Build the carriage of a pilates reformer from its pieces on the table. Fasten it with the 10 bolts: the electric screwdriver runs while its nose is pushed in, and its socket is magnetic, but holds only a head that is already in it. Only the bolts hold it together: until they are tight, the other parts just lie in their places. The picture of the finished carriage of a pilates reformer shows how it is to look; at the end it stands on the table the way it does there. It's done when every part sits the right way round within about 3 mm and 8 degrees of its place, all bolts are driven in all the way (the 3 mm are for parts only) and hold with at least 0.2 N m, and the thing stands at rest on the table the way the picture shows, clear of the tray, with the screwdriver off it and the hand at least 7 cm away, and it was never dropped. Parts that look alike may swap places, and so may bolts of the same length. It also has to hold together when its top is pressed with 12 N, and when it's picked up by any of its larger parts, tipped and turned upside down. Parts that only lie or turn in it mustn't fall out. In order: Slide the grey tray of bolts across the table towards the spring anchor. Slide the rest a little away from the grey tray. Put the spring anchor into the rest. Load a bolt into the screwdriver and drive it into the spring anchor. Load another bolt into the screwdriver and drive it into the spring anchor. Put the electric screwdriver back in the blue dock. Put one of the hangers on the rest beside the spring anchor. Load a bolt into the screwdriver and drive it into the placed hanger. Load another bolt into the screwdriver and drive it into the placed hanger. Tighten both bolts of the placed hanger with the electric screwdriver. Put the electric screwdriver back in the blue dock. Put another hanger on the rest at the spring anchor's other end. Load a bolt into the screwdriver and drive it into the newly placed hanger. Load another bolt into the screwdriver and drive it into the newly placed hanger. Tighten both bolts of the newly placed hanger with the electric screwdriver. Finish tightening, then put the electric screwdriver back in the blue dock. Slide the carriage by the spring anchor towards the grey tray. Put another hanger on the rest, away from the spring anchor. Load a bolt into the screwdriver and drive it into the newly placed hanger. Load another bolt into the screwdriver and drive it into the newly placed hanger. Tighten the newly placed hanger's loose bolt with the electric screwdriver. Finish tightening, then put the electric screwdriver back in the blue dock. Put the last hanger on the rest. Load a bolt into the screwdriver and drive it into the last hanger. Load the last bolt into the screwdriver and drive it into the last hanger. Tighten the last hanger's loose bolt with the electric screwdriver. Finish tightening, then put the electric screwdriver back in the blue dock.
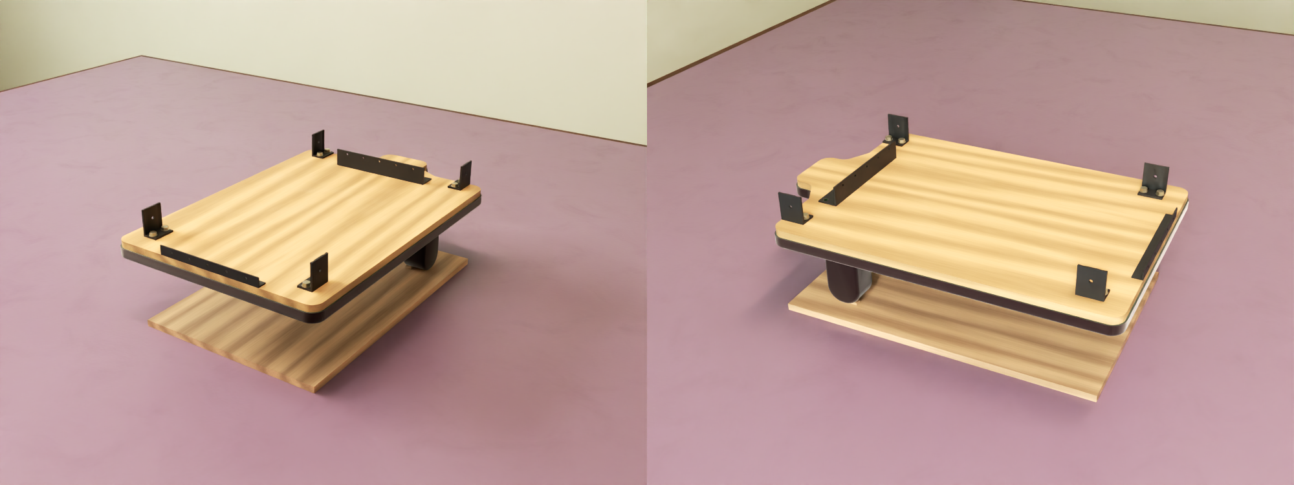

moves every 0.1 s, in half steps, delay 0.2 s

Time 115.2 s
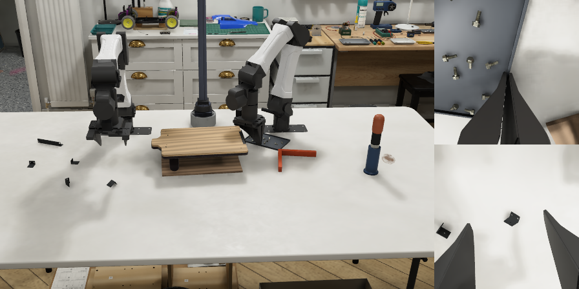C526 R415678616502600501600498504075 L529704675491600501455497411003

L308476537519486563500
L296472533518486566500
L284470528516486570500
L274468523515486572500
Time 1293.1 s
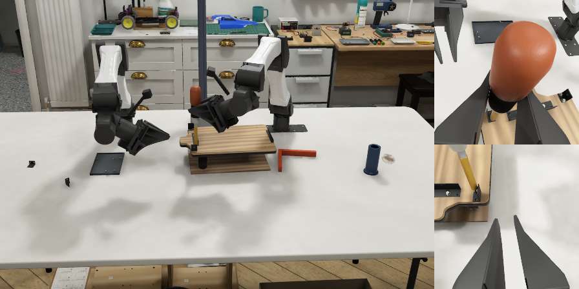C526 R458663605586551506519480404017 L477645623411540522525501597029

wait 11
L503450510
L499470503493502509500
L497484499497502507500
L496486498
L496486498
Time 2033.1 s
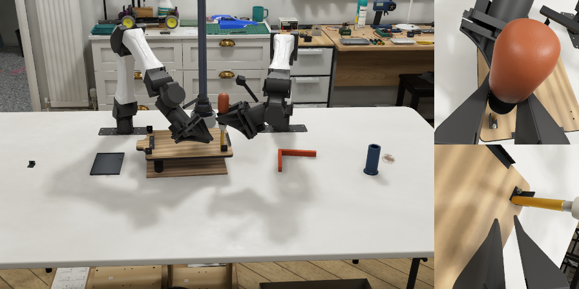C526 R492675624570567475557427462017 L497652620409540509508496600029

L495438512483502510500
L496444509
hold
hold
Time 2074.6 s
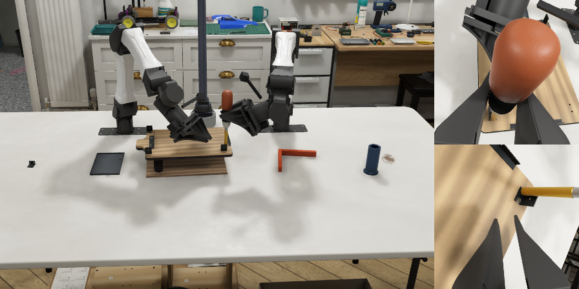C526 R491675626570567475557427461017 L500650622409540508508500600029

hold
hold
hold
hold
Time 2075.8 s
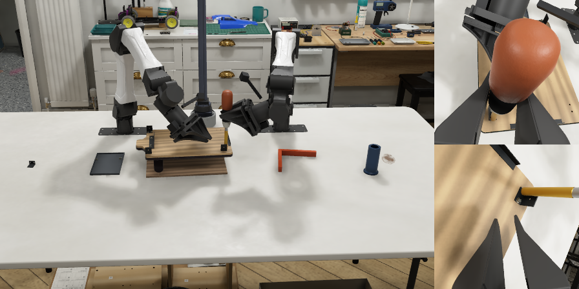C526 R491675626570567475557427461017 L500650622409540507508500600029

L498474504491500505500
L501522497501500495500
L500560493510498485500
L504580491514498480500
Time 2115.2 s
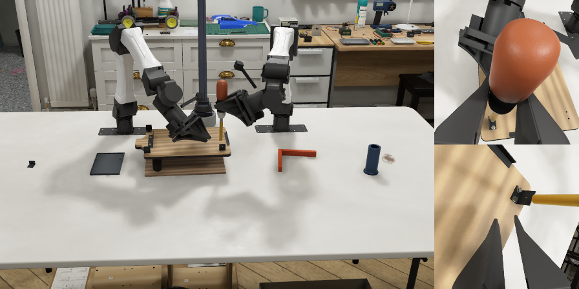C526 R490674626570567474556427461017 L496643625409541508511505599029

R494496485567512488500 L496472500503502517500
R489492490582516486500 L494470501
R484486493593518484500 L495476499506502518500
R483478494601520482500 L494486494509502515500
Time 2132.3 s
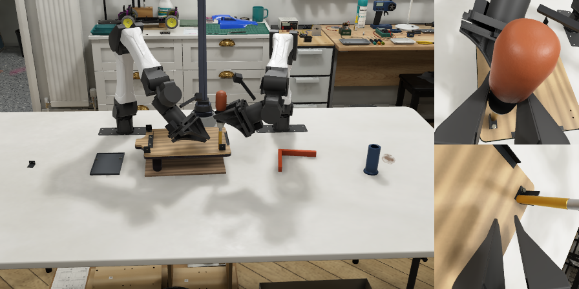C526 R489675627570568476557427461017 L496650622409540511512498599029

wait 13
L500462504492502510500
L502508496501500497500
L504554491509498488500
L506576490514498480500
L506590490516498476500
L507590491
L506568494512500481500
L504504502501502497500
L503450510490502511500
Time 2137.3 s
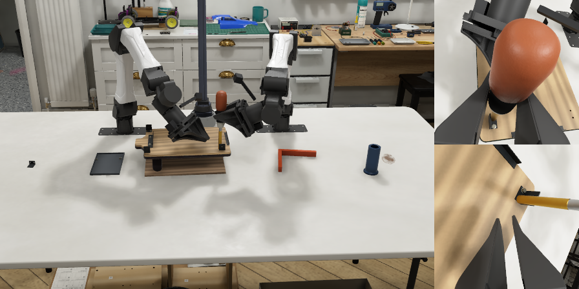C526 R489675627569568476557428461010 L496650622409539512512497599029

R479552512513500511500
R485552514515500510500
R491552512
R493552511
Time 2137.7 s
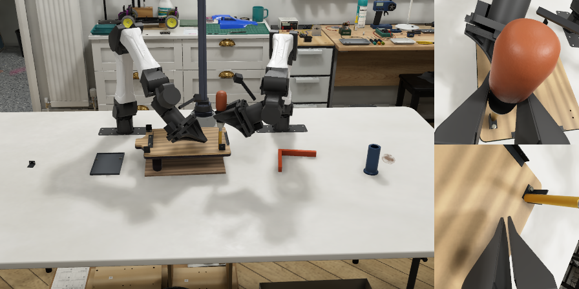C526 R487678627568569477558429460005 L496650622409539512512497599029

R494546510511500507500
R493544511511500507500 L501452506493502516500
R488554514513500511500 L502438511489502516500
R482562517515502514500 L502424515484502516500
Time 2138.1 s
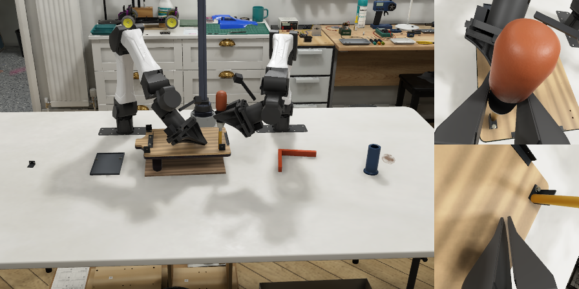C526 R488680628568570478559431458005 L496650622409539512512497599029

R479566519516502516500 L502412520480502517500
R479568519517502518500 L504400526475502517500
L504388530471502517500
R484548516513502513500 L503388533470502516500
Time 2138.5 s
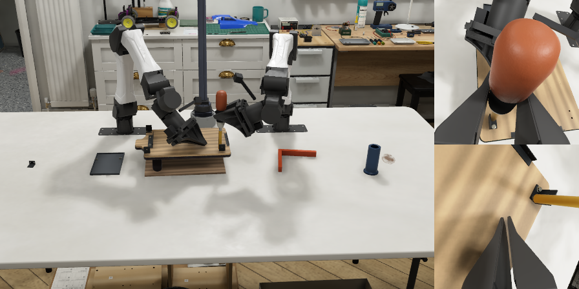C526 R487680628567571478559431458004 L496649622409539511511498599029

R492518510505500504500 L502396531472502516500
R497494507499500498500 L502412527
R497478507493500497500
R497472507
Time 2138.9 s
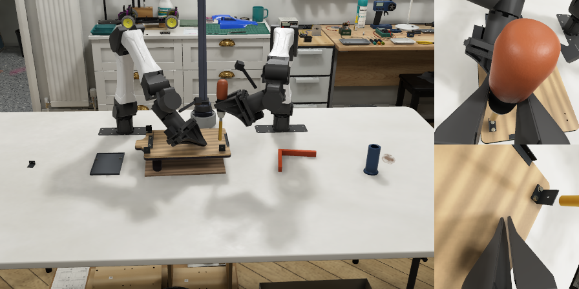C526 R487681628567571479559431458005 L497641625408539508511507599029

R497472507493500497500
R496476505493500497500
hold
hold
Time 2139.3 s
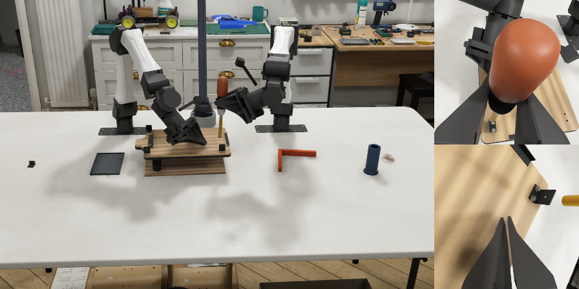C526 R488679628568570478559430459005 L497640625408538507511508599029

hold
hold
hold
hold
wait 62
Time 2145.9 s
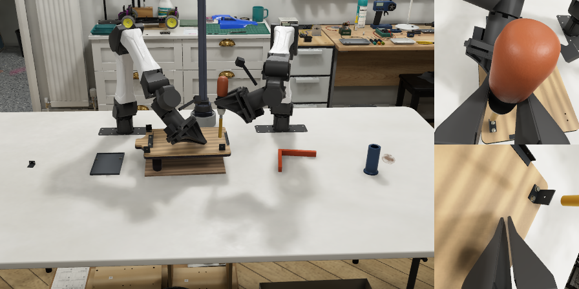C526 R487679628568570478558430459005 L497639625408538507511508599029

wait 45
R497484502
R496472493490502499500
R490458480486504499500
R476448463479506501500
R457446444475508505505
R426462418476514514500
R398486402480516521504
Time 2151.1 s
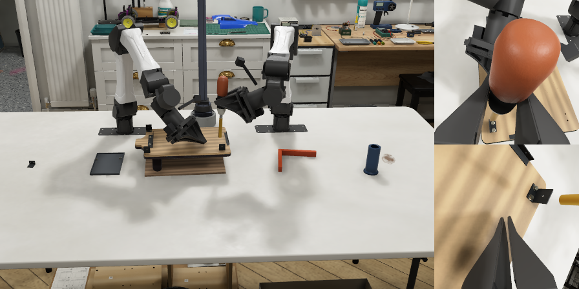C526 R486677627568570476558430459005 L497639625408538507511509599029

R371502400482518529500
R352512404488518535503
R344520413493518539500
R342526426496516540503
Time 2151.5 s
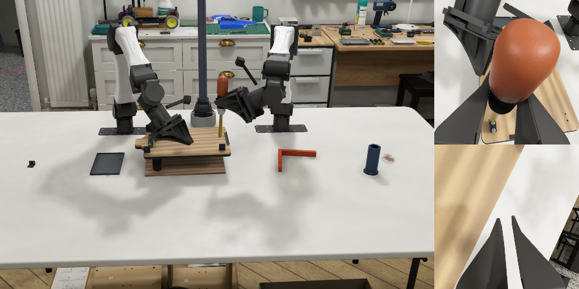C526 R471673611559571461559429461015 L497639625408538507511509599029

R339528440499514542500
R334528452503512540503
R330526461506512541500
R325524471509510539503
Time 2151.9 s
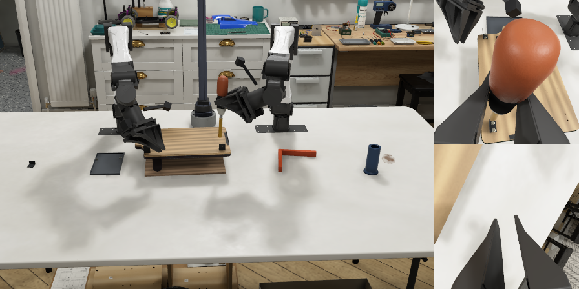C526 R448674600543577453565437457021 L497639625408538507511509599029

R320526483512510540500
R318528494515508537503
R319532508520506537500
R321534520523506535503
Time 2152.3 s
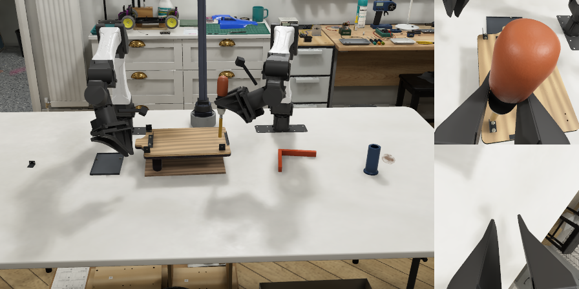C526 R427675594529582450569446452027 L497639625408538507511509599029

R323538531527504533500
R327540542529504529503
R331542552532502527500
R335542563535502524503
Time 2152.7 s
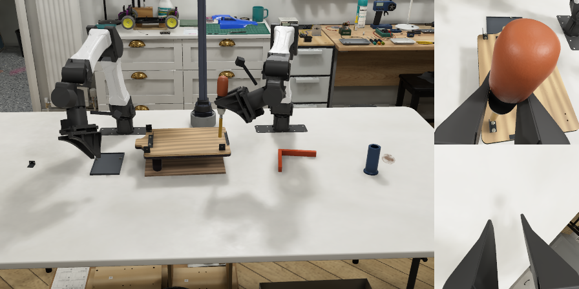C526 R401677594514588454572459444033 L497639625408538507511509599029

R339542574536500521500
R344540586538500517503
R348538597539500514500
R353536606541498510503
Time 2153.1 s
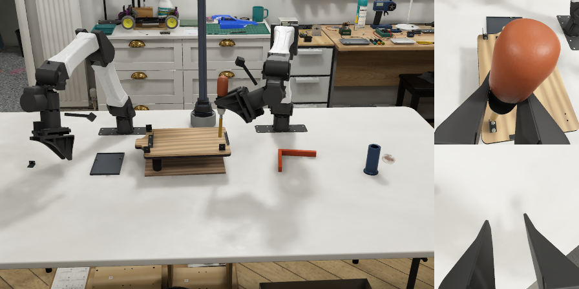C526 R377682600503593465572473436039 L497639625408538507511509599029

R361536615541498506500
R370536621541496503500
R384534627539494500500
R400528622537494496503
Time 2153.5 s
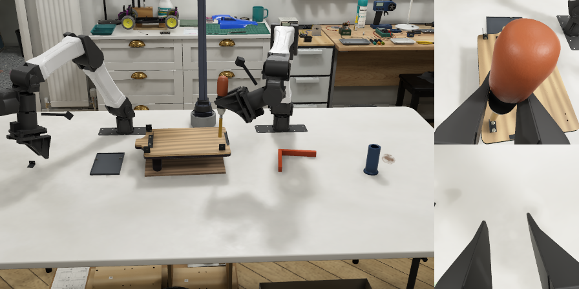C526 R355686613497598478570486430042 L497639625408538507511509599029

R424522603532492495500
R446516578526492496500
R471512552
R486510531514492496500
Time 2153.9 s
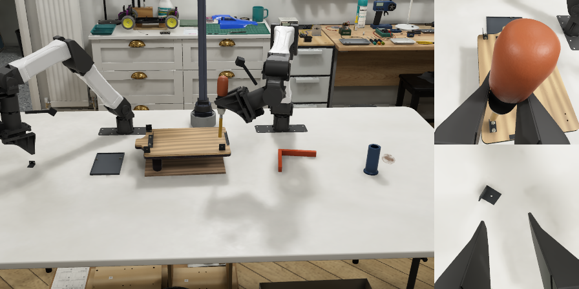C526 R339689629498600493569496428045 L497639625408538507511509599029

R492510518
hold
hold
hold
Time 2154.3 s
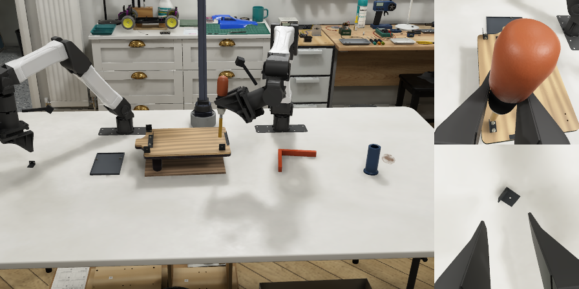C526 R338689632499600496570498429045 L497639625408538507511509599029

hold
hold
hold
hold
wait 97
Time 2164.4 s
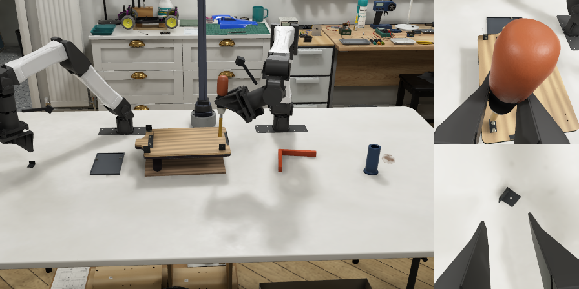C526 R338689632499600496571498429045 L497639625408538507511509599029

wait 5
R496502505504500502503 L505458501493500511500
R500488496499508510500 L518474483500494507500
R503484493497520514496 L539480463503486505500
R507488496495536519500 L566480442503476505500
R506490499494552522496 L596480427503468505500
R504490495491566528500 L620482417503462505500
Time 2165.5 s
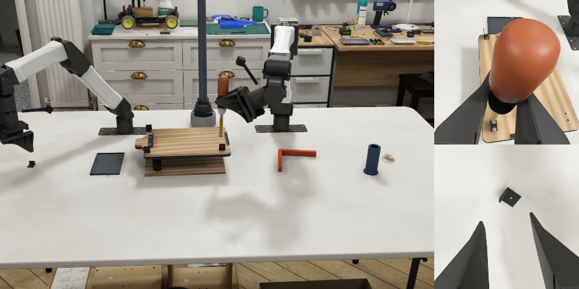C526 R338690632498600496569498427044 L499639624408539505509508599029

R498492489486576531496 L636482419505458504500
R496498489485582534500 L644480426505456504500
R491504489483586534496 L649478437505456504500
R486506488481584535500 L649480446503456505500
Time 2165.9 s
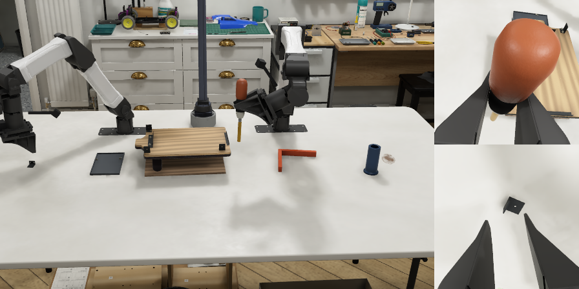C526 R341691634492600497551502414037 L514639614408539489492508599029

R478508490480578533496 L652482454503456505500
R469510495479570531500 L655484459503456505500
R466518497484556524496 L656484468503456505500
R468534498491540517500 L658484476501456506500
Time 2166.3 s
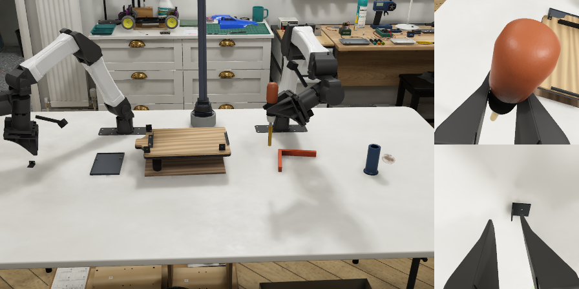C526 R342695635481598499514502401029 L541639605414540467466506594029

R473536497496528509496 L660482487501456506500
R476530498 L659480494500456504500
L658478504499456505500
L659478513498458504500
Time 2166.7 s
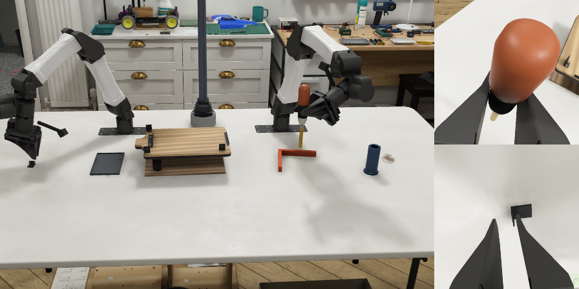C526 R340698634475597498498498400021 L565639603424540449445503584029

R492524510 L659478522498456504500
R493524511 L660480531498456504500
R494524513507506500503 L659480541498456504500
L655482550498458504500
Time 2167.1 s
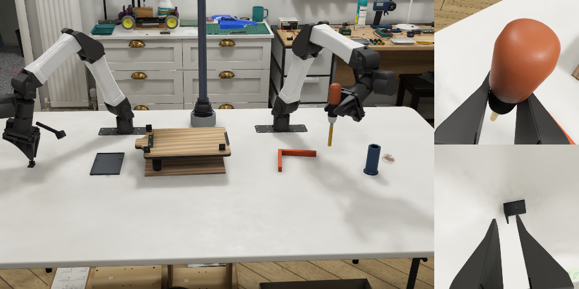C526 R339698633474596497496496400021 L585639605435541436430502571029

R494524513507506500496 L649486556498460504500
L639498557498462504500
R494524510504506500497 L614510555498468504500
L586518542496478500500
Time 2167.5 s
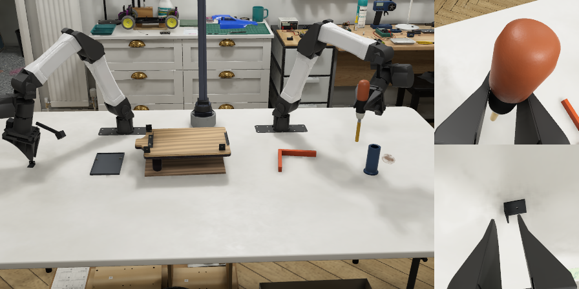C526 R339698634473596497495496400022 L609639613452542423415501553029

L556524527495488499500
L531528514
L515528502
L506522499
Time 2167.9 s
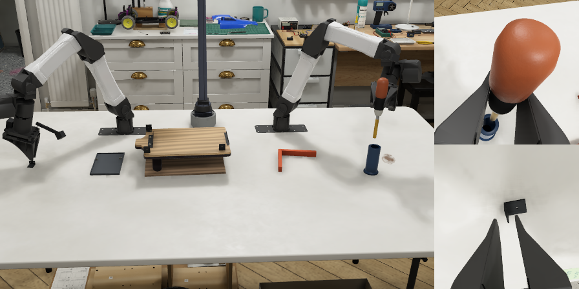C526 R339698634473596498495496400019 L625641622464542417408500539029

L505512497
hold
hold
hold
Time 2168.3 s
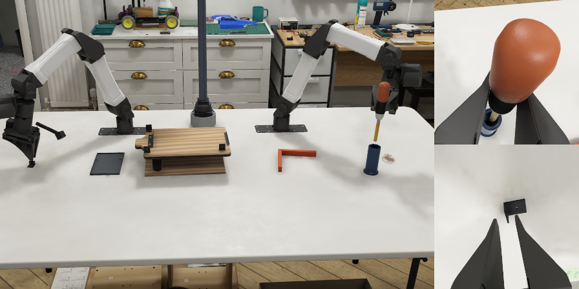C526 R339698634473596497495496400019 L625644622464542417408499539029

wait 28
R498524508503504498503 L501500495490504499500
R500526507501500495500 L495498491487506501500
R501530506501498495496 L491506489485508502500
R500536507500498493500 L491522489485510502500
